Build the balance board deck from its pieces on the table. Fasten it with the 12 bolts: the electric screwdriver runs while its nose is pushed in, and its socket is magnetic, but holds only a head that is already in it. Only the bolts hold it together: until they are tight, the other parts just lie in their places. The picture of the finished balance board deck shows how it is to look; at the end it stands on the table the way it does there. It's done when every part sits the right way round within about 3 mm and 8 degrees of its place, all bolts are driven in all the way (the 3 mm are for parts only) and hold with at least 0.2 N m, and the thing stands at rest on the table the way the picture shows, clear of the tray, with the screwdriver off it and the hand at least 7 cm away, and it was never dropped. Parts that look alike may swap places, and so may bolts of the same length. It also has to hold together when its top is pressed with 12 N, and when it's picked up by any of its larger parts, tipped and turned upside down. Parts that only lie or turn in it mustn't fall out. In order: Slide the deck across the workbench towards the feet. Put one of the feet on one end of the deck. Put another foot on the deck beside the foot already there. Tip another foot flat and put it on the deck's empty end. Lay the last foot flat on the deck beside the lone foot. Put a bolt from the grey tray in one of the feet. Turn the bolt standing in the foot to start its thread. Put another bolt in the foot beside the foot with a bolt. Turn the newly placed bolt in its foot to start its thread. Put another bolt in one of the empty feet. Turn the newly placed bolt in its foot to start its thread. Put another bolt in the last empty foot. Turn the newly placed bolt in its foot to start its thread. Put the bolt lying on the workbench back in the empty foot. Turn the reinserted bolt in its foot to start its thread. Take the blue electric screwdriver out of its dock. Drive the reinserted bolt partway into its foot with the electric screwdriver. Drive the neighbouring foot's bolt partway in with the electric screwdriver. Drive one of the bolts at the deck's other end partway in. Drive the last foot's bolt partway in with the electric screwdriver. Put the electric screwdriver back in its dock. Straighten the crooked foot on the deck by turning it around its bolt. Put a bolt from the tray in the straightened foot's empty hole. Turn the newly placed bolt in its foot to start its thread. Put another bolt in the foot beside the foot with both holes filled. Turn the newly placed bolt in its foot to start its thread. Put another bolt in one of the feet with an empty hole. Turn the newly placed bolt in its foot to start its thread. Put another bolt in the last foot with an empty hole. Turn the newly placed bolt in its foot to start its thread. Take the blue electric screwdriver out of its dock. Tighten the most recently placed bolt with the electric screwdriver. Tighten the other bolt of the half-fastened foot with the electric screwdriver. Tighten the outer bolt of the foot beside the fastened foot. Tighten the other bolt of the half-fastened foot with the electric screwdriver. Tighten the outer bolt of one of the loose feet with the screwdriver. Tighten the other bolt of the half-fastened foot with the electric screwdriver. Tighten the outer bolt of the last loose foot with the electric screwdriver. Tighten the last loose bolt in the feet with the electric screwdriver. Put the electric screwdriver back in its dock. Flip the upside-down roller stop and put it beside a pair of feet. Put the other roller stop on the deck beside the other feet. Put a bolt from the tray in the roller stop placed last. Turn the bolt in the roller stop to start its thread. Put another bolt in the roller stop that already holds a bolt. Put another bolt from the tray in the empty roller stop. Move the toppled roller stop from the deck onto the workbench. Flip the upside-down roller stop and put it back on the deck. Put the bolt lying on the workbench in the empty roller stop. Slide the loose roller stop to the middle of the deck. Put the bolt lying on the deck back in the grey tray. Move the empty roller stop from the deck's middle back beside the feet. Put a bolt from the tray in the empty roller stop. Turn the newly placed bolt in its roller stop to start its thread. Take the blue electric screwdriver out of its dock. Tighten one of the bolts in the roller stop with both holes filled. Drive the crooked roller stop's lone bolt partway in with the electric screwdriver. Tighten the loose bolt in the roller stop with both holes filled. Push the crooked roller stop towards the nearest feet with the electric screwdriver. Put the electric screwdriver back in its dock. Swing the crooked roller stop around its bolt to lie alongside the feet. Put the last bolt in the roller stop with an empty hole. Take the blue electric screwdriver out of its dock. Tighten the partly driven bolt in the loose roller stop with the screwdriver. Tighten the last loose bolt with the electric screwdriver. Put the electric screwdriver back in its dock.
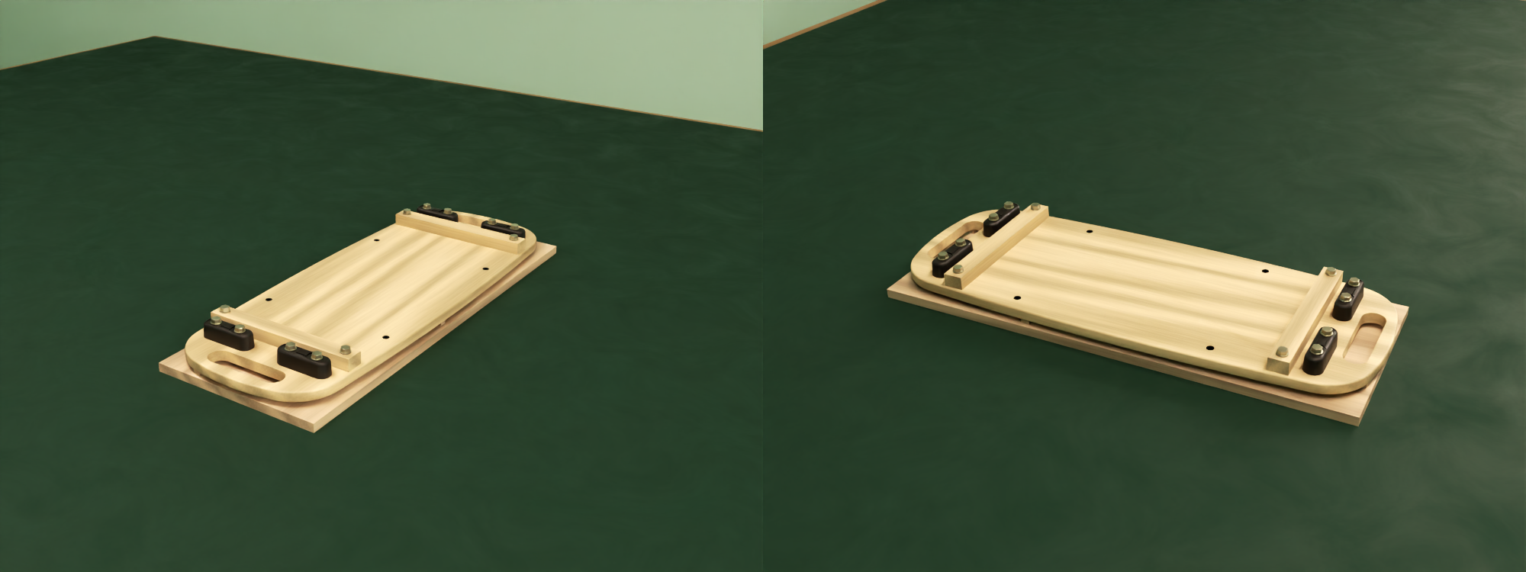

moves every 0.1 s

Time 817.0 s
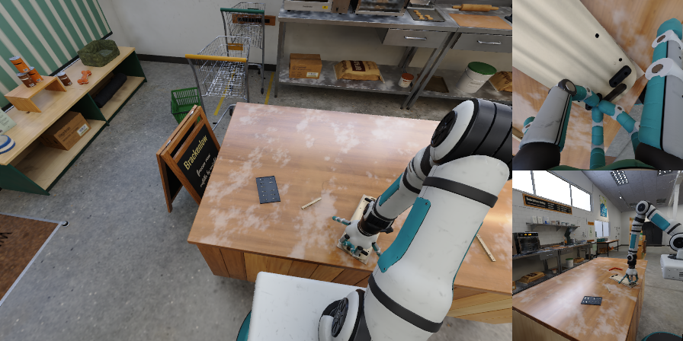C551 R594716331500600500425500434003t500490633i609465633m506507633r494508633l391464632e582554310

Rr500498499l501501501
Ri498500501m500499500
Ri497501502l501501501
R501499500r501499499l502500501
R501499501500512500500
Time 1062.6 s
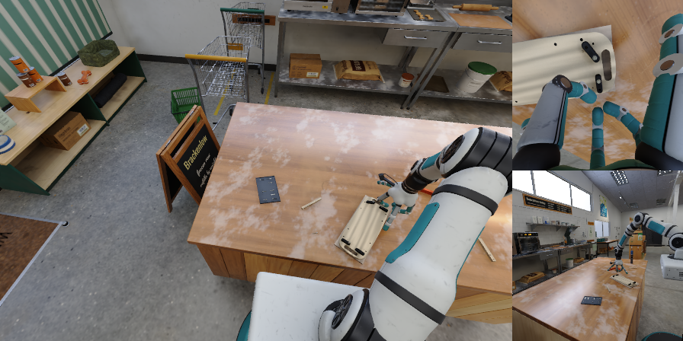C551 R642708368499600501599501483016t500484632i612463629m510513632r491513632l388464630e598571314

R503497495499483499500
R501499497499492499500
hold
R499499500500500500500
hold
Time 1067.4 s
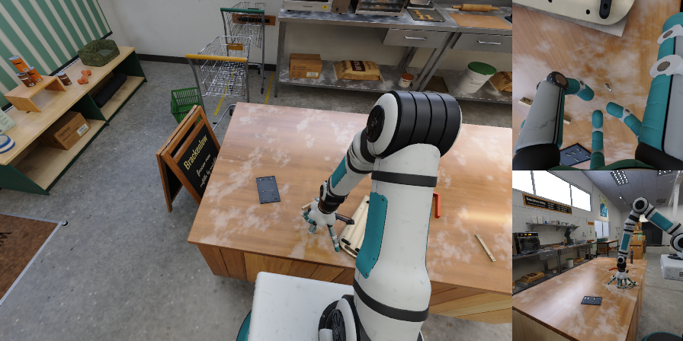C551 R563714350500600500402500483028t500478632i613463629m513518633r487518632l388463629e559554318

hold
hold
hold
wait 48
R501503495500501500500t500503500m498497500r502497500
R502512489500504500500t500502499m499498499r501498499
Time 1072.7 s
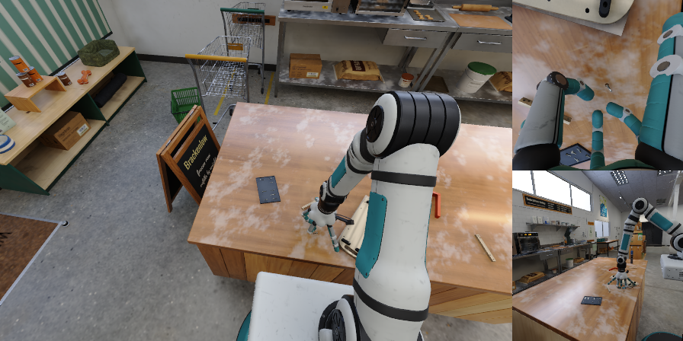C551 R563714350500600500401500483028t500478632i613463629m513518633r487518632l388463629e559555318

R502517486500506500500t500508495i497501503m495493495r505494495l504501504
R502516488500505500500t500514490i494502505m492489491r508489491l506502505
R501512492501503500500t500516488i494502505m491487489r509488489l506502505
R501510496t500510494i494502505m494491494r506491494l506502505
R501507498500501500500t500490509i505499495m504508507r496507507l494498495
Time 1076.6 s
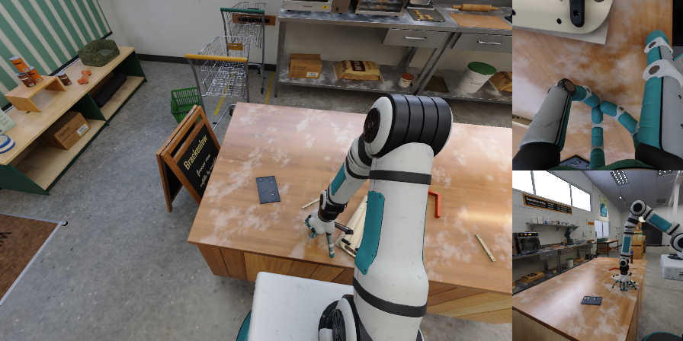C551 R563720345500600500400500491005t500490631i599468640m507509631r493509631l403469640e560558321

R502494499i499500501r501499500
R505485498i499500501m498500500l498499500
R510476496i499500500l498499499
R517470494500502499500i501500499l498499499
R521473492498506497500m499499499l498499499
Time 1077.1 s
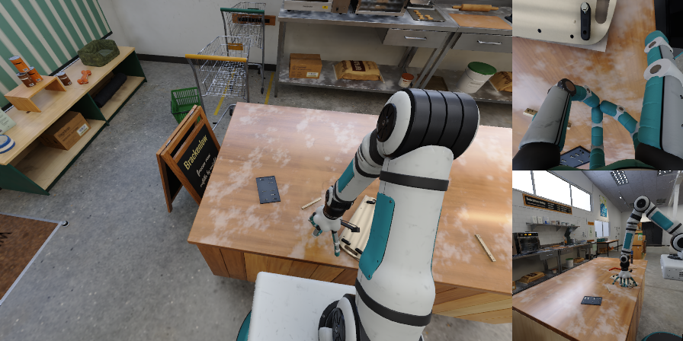C551 R567711344501600500400501492005t500491631i599468640m507509632r493508632l401468640e561551313

R523482491496513495500i503499498l497499498
R523490492495518492500
R521495493495520489500i502499499
R519498494495520487500l499500499
R518500495495519486500i501500499
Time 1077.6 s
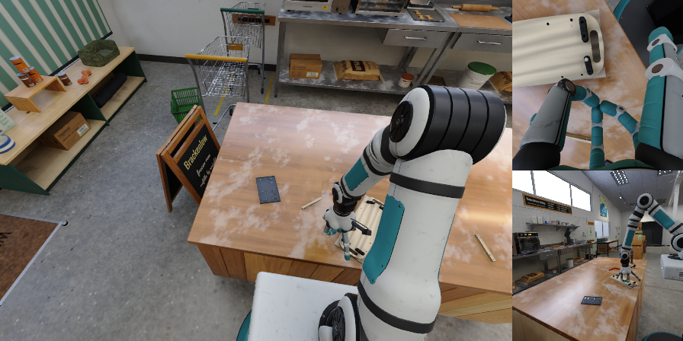C551 R578705340513599491403514519005t500491631i602467638m507509632r493508632l398467638e562548310

R518501495493517481500l499500499
R518501494490515476500i501500499
R518500494489512473500
R518501494489509473500
R518501493490508474500
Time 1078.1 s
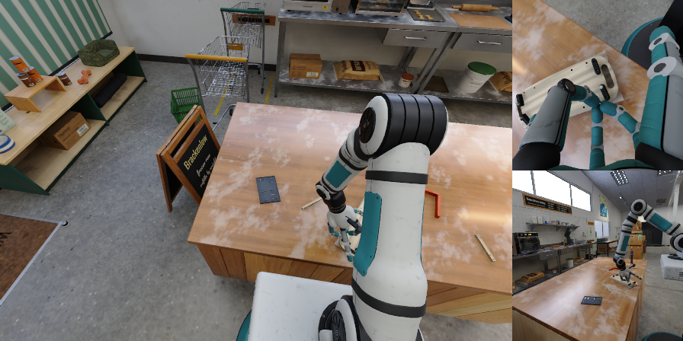C551 R590705337548581467428558539005t500491631i603467637m507509632r493508632l397467637e557559322

R519501493491506477500
R521501493494504485500
R522501492
R517501493500500498500
R510501495
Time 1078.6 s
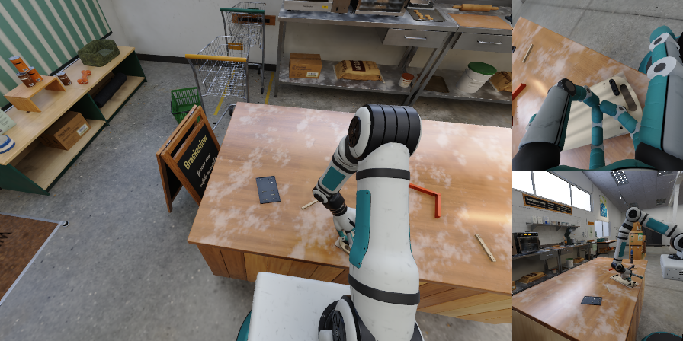C551 R601706333563565457447576537005t500491631i603466637m507509632r493508632l397467637e558568328

R504500498
R502500499
hold
hold
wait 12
R500501490
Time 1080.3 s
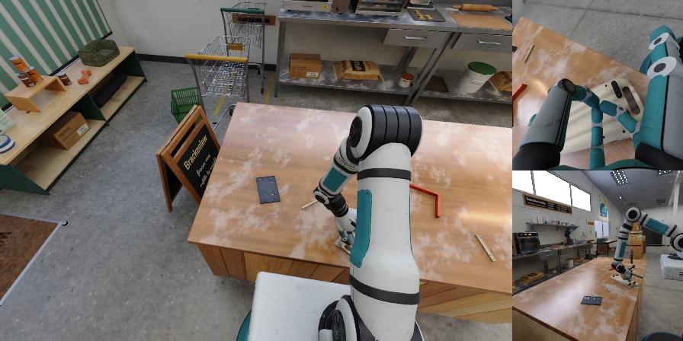C551 R602706333563565457447576537005t500491631i603466637m507509632r493508632l397467637e559568328

R500504480
R500506479
R500508484
R500511490
R500513495
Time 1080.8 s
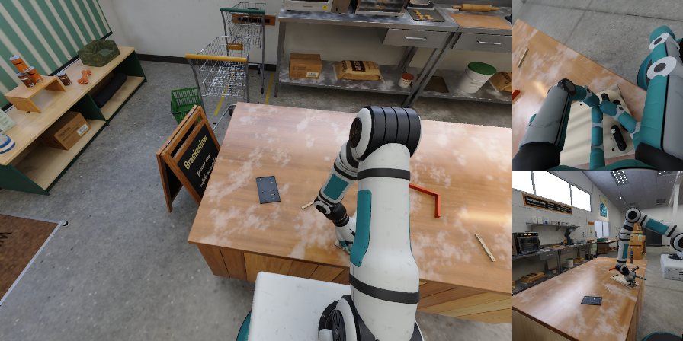C551 R601710325563565457447576537005t500491631i603466637m507509632r493508632l397467637e559570330

R500509498
hold
R500500500500500500500
hold
R501499499
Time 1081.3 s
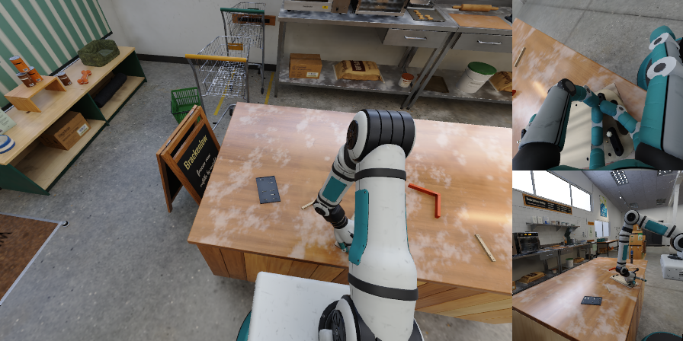C551 R601713324563564457447577536005t500491631i603466637m507509632r493508632l397467637e559572331

hold
R501500499
R501501500
R501501500
R501501499
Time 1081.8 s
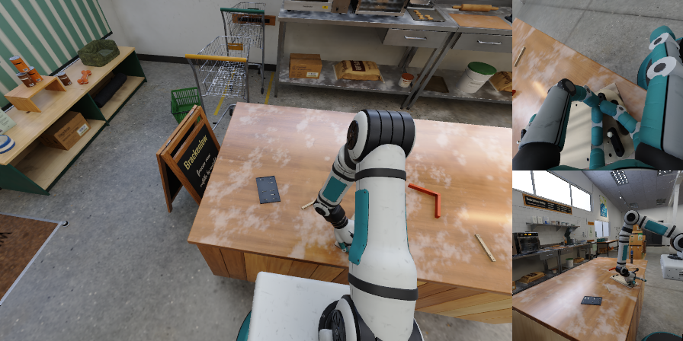C551 R602713325563564457447577537005t500491631i603466637m507509632r493508632l397467637e560573331

R501502498
R500502499
R500501499
hold
hold
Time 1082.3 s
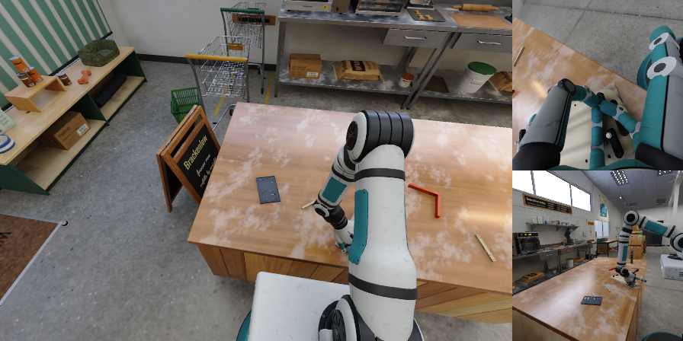C551 R602714324563564457447577536005t500491631i603466637m507509632r493508632l397467637e560573331

hold
hold
Rm499500500r501500500l499499500
Rt500499501i503499498r501501500l497499498
R501500500t500497501i507498495m500501500r500502500l493498495
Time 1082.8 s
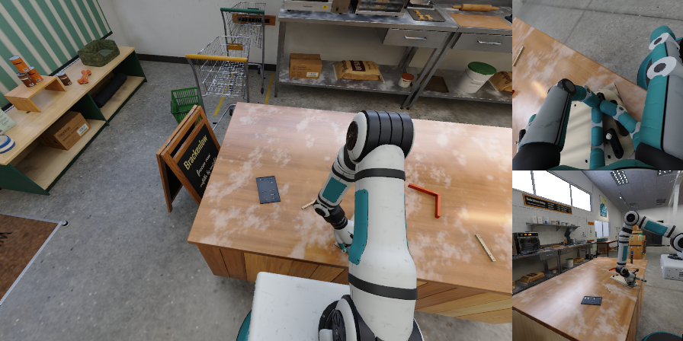C551 R602714324563564457447577536005t500491631i604466637m507509632r493508632l396466636e560573331

Rt500496501i508497493m501502500r499502500l492497493
R500500499t500497501i507498494r499503501
Rl497499497
Rm500502501l497499497
R500500500r499504501
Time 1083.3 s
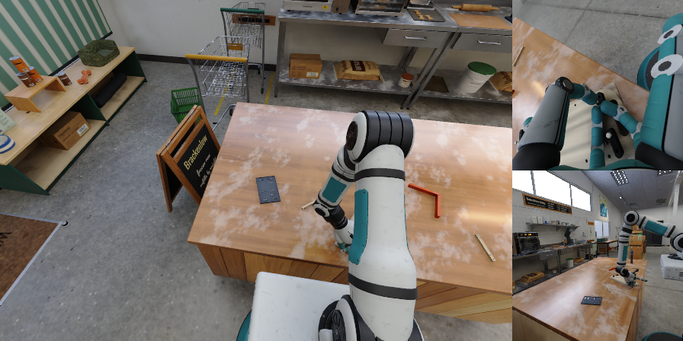C551 R601714325563564457447577537009t500487632i613463629m508510632r493509632l390464631e560573332

Rm500502502r499504502
R500500500r499504502
hold
R499500500m500502501r499504502
Rt500498500m501504501r498506503
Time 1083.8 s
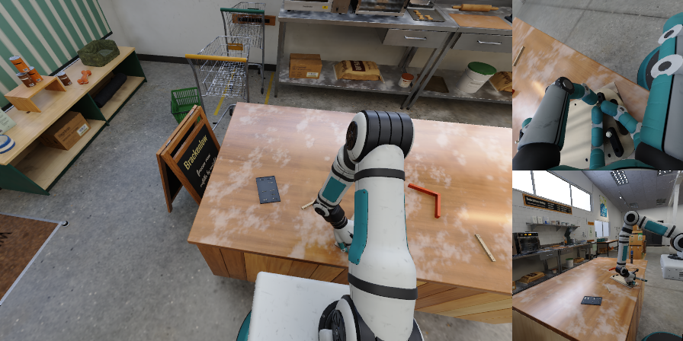C551 R601714325563564457447577537009t500487632i613463629m508510633r492510632l388464630e559573332

hold
R500500499m502504501r498506503
R500500499m502504501r498506502
R500500499t500499500m503505501r497507502
R500499499t500498500m503505501r497508502
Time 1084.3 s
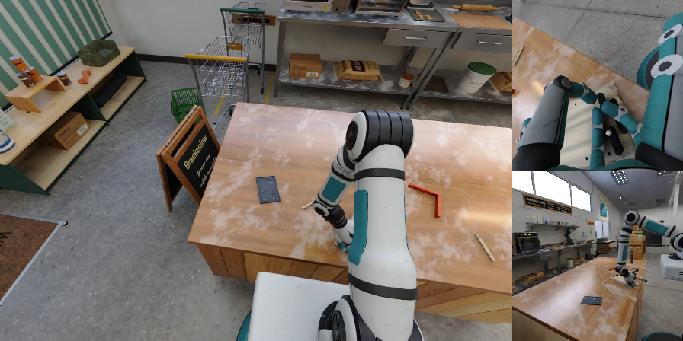C551 R601713325563564457447576537014t500485633i613463629m508512632r491512632l388464630e559573331

R501499499m503505502
R501498499t500498500m504506502r497508502
R501498499t500498500m504506502r496508502
R500497499t500497500m504506501r496507502
R500497499
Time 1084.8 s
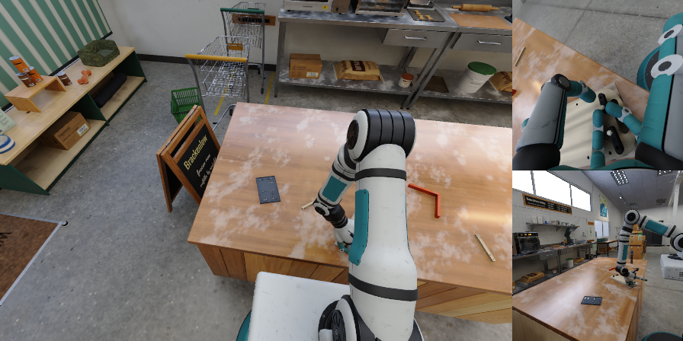C551 R601712325563565457447576537025t500482633i613463629m513518633r488518633l388464630e559572331

R501495500
R501492500m499498500r499502501
R501488499m498496499r501497499
R501486499r502495498
R501490499
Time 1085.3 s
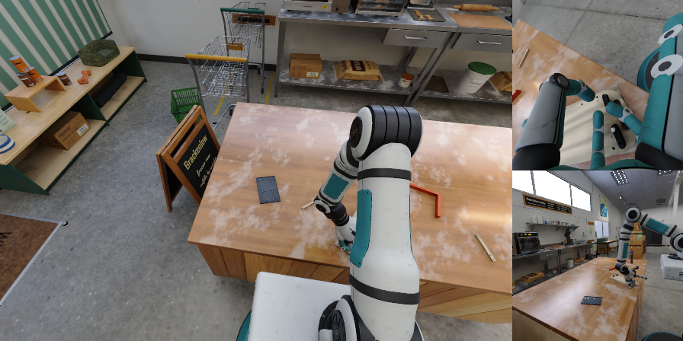C551 R601708325563564457447576537028t500480633i613463629m513518633r486520634l388464630e559568328

hold
Rm499499500r501498500
hold
hold
hold
R500499500503499506500t500503500m498497500r502497500l499500499
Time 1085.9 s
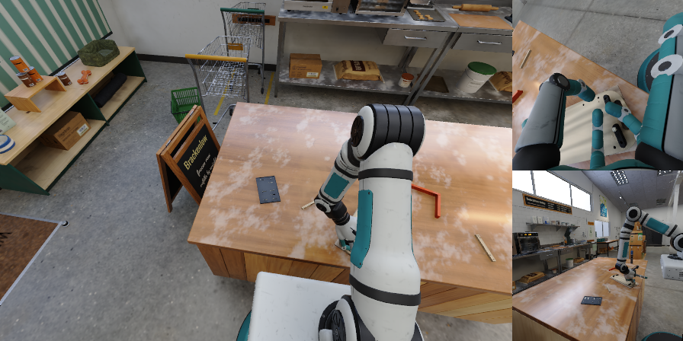C551 R601707325563565457446576537023t500480633i613463629m512516633r489516633l388464630e559567328

R500497500507497516500t500502498i499500501m499498498r502498498
R501496500511495523500t500509494i496501504m495493494r505493494l502501501
R501497500512494526500t500514489i494502505m492489490r508489490l504501503
R500497501512493525500t500514490i494502505m492489491r508489491l506502505
R500498502511492523500t500508495i494502505m495493495r505493495l505502504
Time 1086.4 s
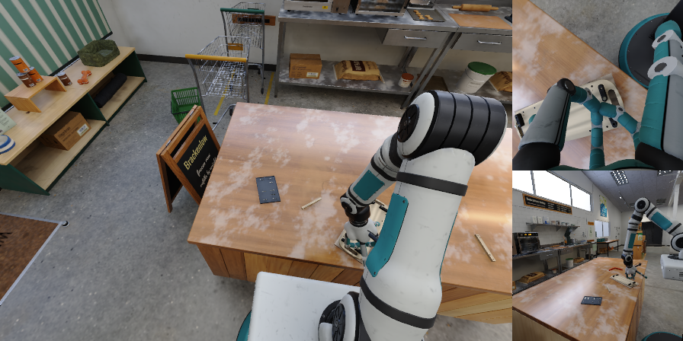C551 R600706327533592478417539540000t500493624i607465634m506506626r494506626l397466637e569552313

R499498501510491520500t500490509i505498495m503507507r496507507l491497492
R499498501507490516500
R499498502505488512500m503507506l489496491
R499498502505488510500l496499496
R499499501505488510500l499500498
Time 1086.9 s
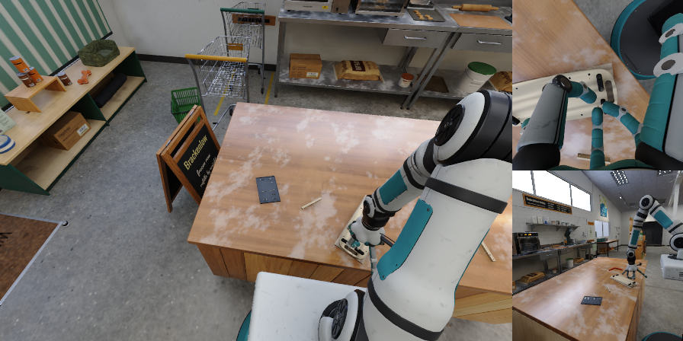C551 R599706328512599492405514527016t500484632i612463629m509513632r490513633l388464630e576547304

R499502503505487509500l499500499
R498504505504486508500
R498504504503489506500
R498503502502493503500
hold
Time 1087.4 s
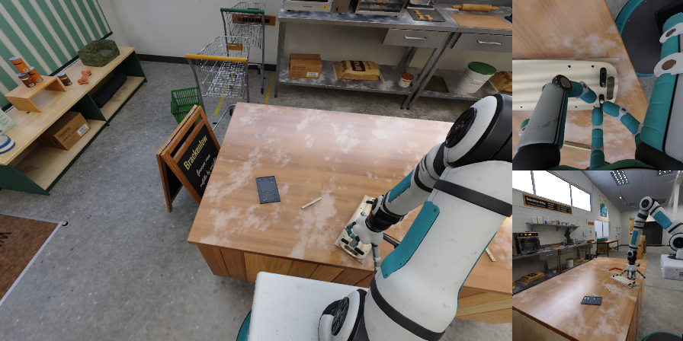C551 R597708331501600500400501507017t500483633i612463629m509513633r490513633l387464629e580548303

R500499499501499501500
hold
hold
hold
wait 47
R500500499500503500500t500498500m501502500r499502500
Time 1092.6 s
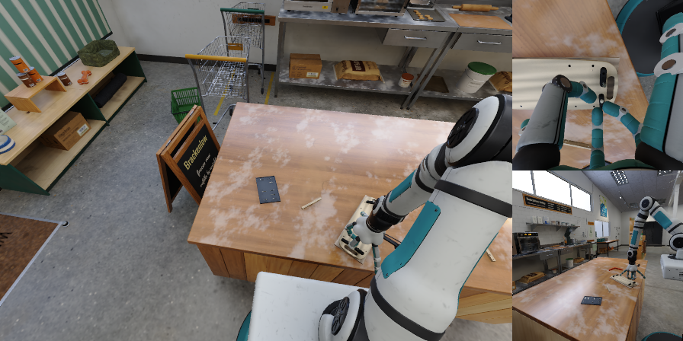C551 R598708331500600500400500507017t500483633i612463629m509513633r490513633l387464629e580548303

R501500498500519500500t500495500m503505500r497504500
R501501496500536500500t500495500m503505500r497504500
R502501495500543500500
R502502495500545500500
R502502495500545500500
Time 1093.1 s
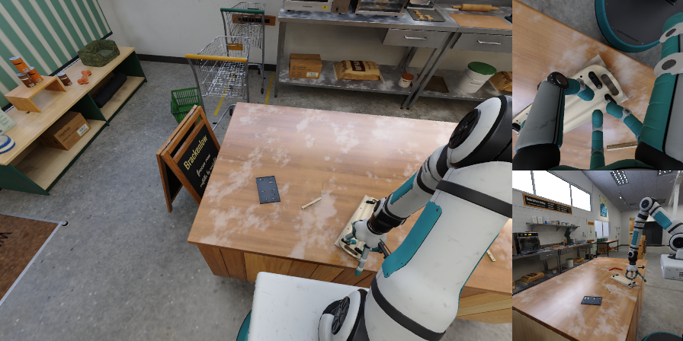C551 R598709329500600500428500569027t500478633i612463629m512518633r487517633l387464629e581549303

R502502495500545500500
R502501494500545500500
R503501494500545500500
R503501495500545500500
R502501496500545500500
